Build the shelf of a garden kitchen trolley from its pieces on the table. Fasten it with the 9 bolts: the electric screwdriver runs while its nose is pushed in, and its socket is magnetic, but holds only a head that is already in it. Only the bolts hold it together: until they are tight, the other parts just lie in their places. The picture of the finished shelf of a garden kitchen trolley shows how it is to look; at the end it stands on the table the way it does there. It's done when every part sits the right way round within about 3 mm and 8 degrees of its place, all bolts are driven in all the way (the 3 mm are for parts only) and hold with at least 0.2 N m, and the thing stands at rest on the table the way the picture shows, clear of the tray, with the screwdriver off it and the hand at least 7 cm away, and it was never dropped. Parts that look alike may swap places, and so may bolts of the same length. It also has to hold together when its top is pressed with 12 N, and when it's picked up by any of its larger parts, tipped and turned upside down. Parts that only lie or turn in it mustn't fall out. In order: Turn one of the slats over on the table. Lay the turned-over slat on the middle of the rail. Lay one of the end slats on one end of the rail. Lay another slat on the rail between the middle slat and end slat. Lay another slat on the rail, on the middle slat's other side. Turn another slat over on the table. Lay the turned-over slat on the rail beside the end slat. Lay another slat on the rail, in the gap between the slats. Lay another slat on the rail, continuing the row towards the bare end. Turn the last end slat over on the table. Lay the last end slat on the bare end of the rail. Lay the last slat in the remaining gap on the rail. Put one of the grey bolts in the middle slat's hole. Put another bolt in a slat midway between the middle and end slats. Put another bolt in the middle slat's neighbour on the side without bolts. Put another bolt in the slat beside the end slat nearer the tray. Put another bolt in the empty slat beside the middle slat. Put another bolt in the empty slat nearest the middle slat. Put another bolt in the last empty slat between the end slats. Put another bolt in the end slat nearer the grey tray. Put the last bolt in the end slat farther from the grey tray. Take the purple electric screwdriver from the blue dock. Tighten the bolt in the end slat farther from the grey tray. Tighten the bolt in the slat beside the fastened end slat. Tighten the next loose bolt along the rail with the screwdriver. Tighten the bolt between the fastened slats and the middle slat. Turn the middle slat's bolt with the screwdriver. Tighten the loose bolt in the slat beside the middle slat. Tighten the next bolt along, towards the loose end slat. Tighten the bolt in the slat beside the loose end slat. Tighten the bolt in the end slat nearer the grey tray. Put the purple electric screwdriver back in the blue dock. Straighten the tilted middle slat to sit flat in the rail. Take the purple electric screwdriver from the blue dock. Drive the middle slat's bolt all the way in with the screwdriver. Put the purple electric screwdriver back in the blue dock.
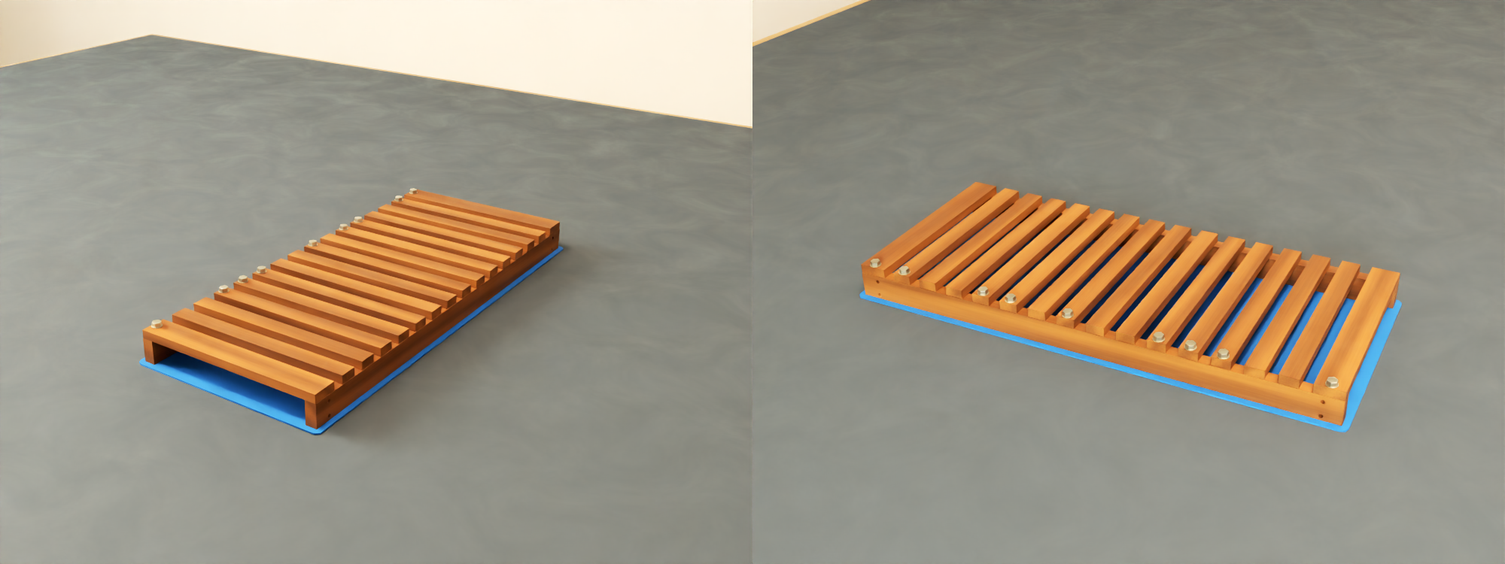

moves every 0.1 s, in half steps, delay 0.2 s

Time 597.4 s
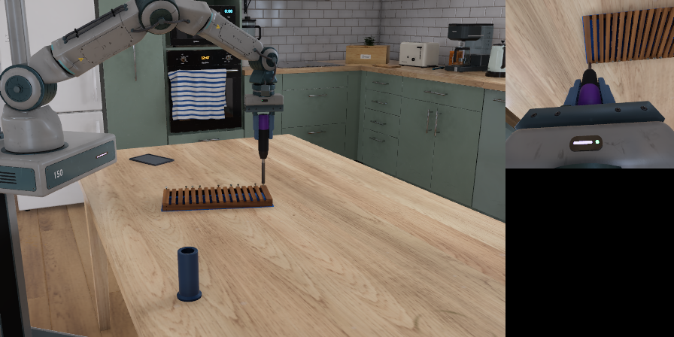C515 R507585645499600501401499487032e441493598

hold
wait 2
R501504501
R503506500
R503508500
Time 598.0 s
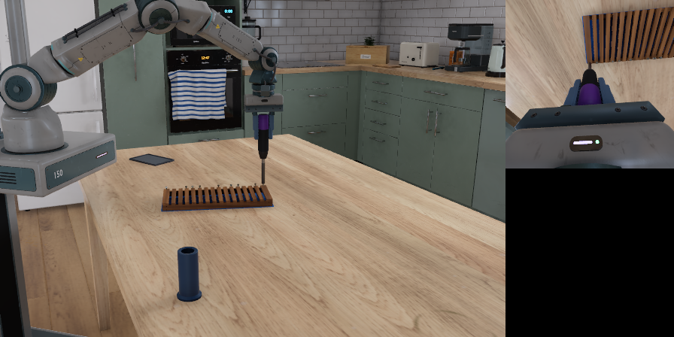C515 R507585645499600501401499487032e441493598

R500510500
R500510500
R500510503
R501508501
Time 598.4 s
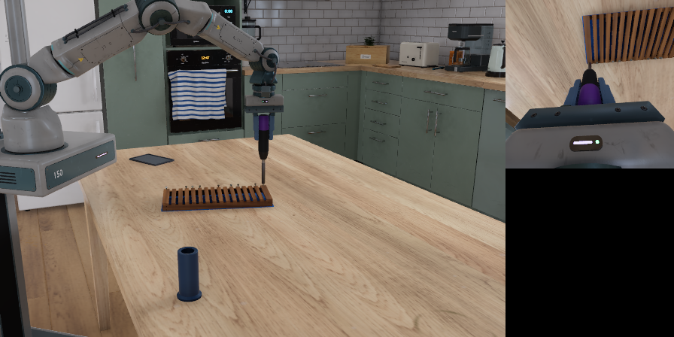C515 R507586645499600501401499487032e441494598

hold
R503508500
R501508499
hold
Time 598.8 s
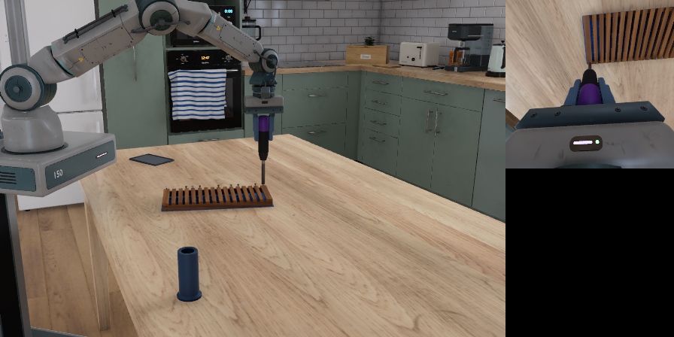C515 R507586645499600501401499487032e442494598

R500508500
R500508500
hold
hold
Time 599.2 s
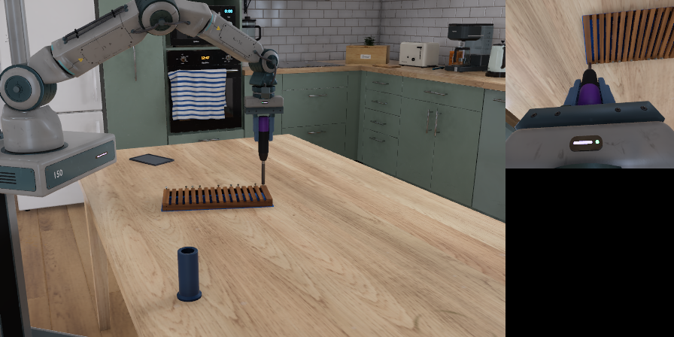C515 R507587644499600501401499487032e441494598

hold
hold
R500508500
hold
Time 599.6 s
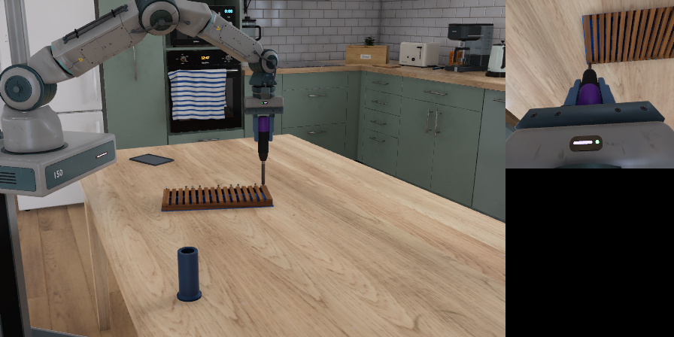C515 R507587644499600501401499487032e441494598

hold
R501508501
hold
hold
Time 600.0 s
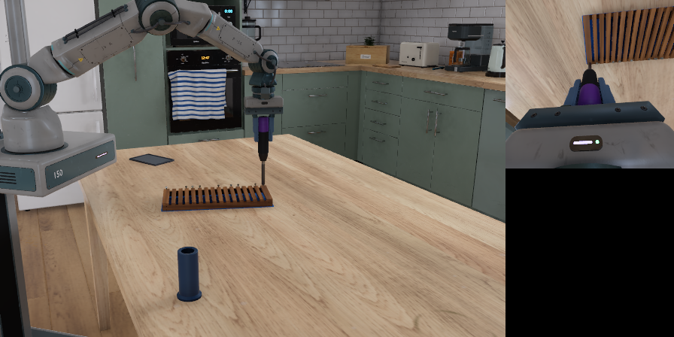C515 R507587644499600501401499487032e442494598

R500508500
hold
R500508500
hold
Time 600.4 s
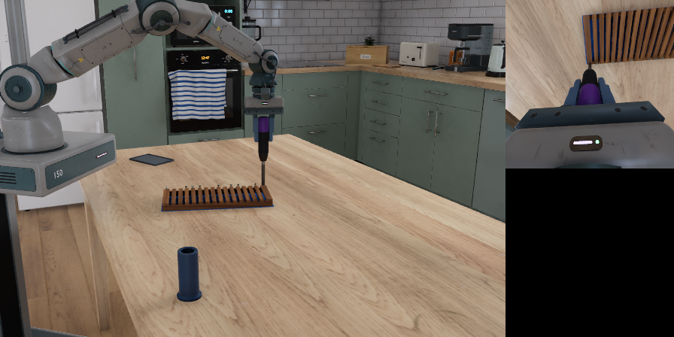C515 R507587645499600501401499487032e442494598

hold
R501508499
hold
R501508501
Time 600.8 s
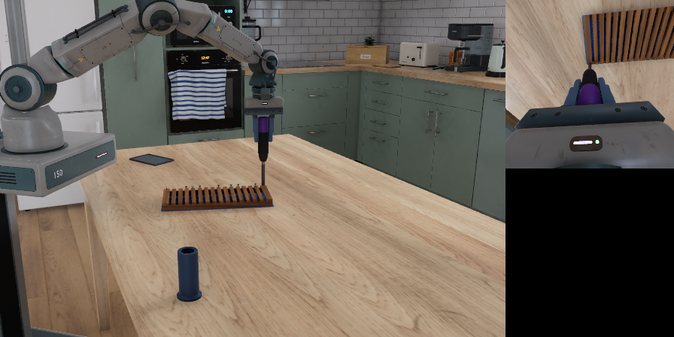C515 R507587645499600501401499487032e442494598

hold
R500508500
hold
R501508499
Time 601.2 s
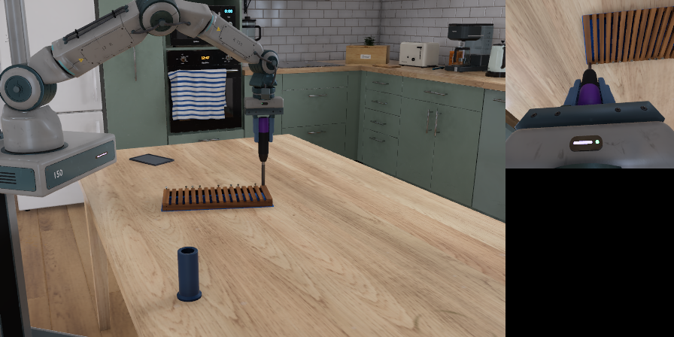C515 R507587645499600501401499487032e442494598

hold
R500508500
R500508500
hold
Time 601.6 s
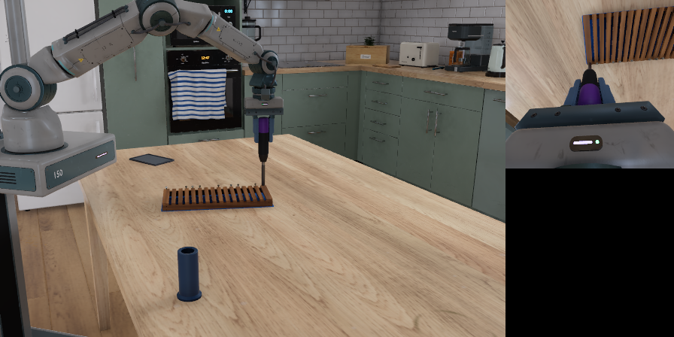C515 R507587644499600501401499487032e442494598

hold
R500510500
hold
hold
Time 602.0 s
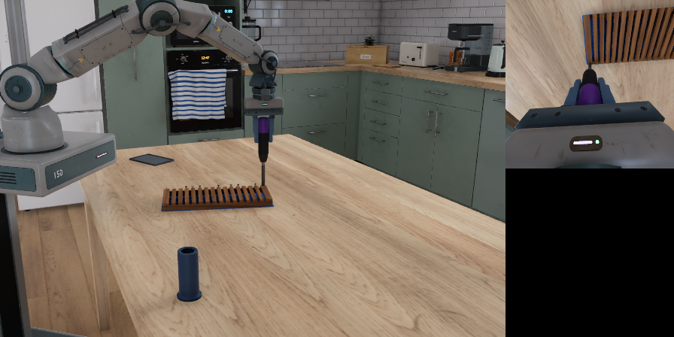C515 R507588645499600501401499486032e442494598

hold
R500510500
hold
hold
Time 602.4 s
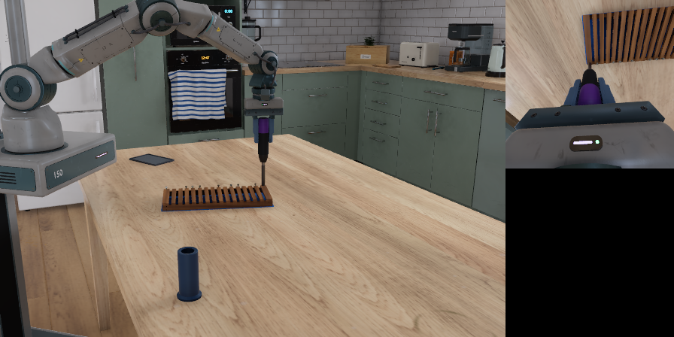C515 R507588645499600501401499487032e442495598

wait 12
R500504500
R500498500
R497496500501500496500
R487500499503500489500
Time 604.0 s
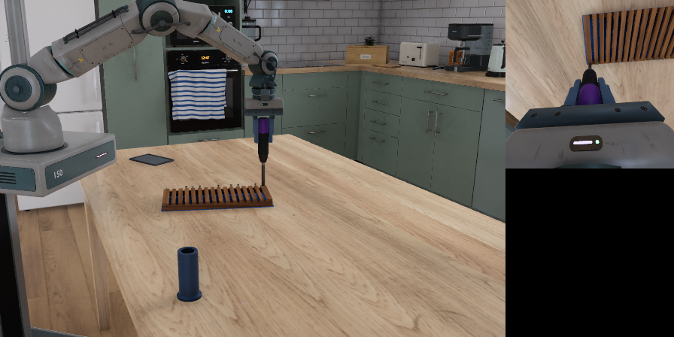C515 R507587645499600501401499487032e442494598

R476502496504500479500
R465504497503500470500
R460506495503500465500
R457510495505500463500
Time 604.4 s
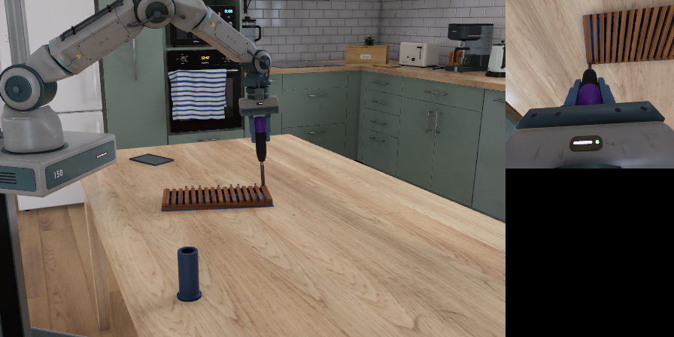C515 R503587644510599503401511487032e435484596

R459512494505500466500
R464514494503500467500
R470510497504500476500e447468588
R482504499501500487500
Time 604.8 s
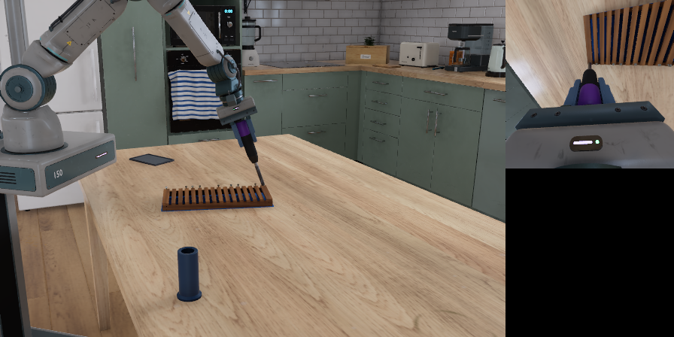C515 R494590643537593506408538488032e422470608

R490502502
R493496499501500499500
R494490497500500500500
R499482499500500503500
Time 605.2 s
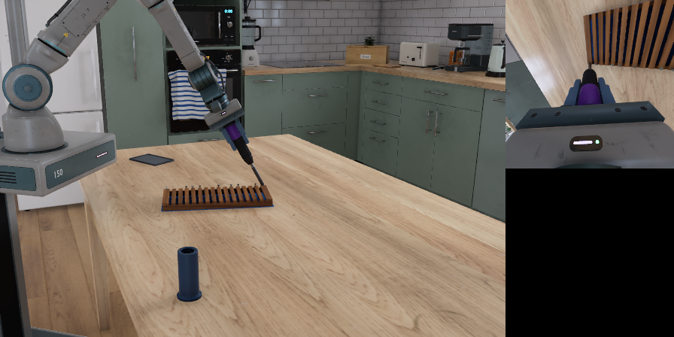C515 R490591643545589507412546488032e416468617

R507480504495500509500
R517482514486500514500
R523486525479502519500
R528492535475502523500
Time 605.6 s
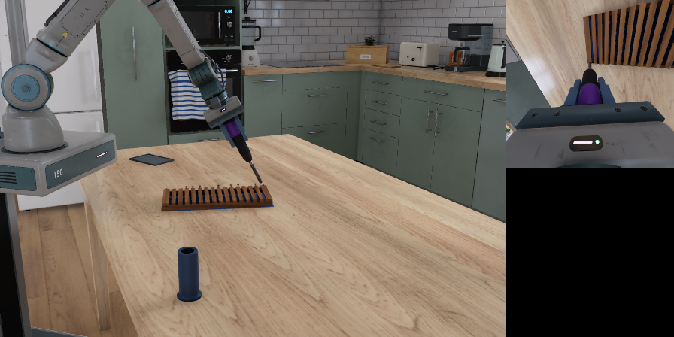C515 R491588643541591504410541487032e420469608

R531498537471504525500
R533500535469504523500
R533500535469506523500
R535496533471508522500
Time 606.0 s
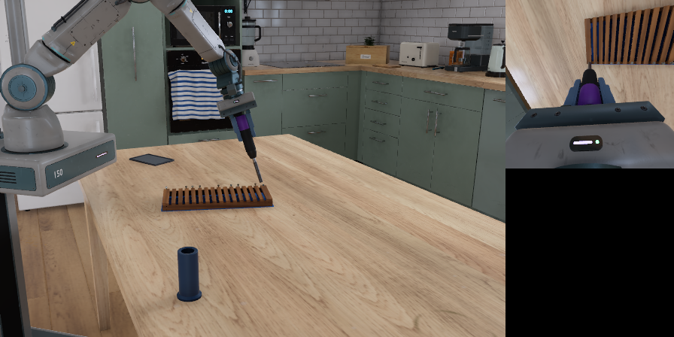C515 R497586650524596485404522483032e431481612

R532496530474508519500
R526496522478506515500
R517498514485506510500
hold
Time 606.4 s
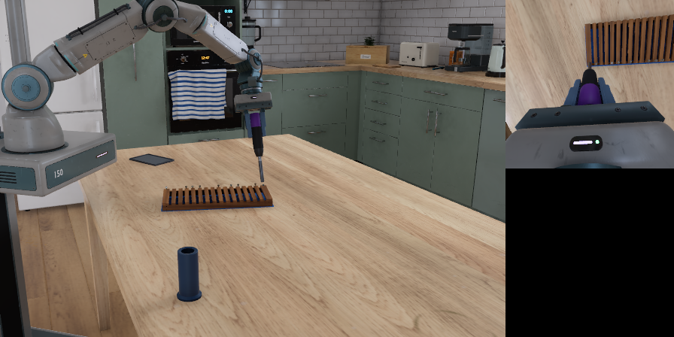C515 R504586657507594465401502486032e439500626

hold
hold
hold
hold
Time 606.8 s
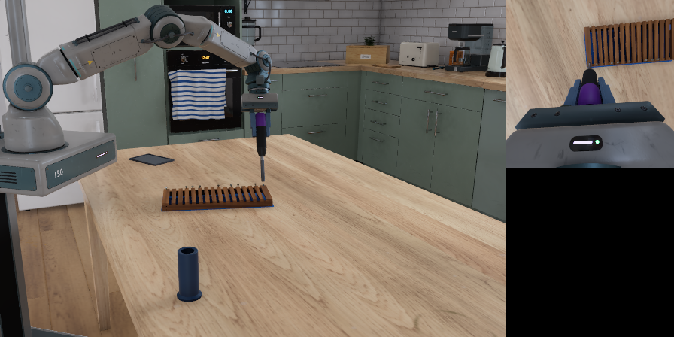C515 R505586658503592461401498488032e439504628

hold
hold
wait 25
R489498500501498496500
R473498499503496489500
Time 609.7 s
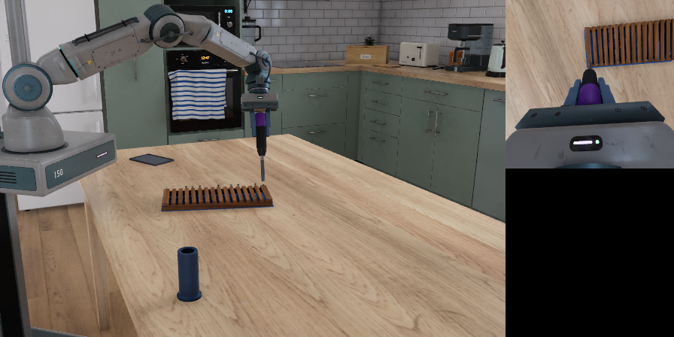C515 R505586658503592461401498488032e439504628

R459496497505496483500
R452496496508496480500
R452496496508496480500
R453498497507496484500
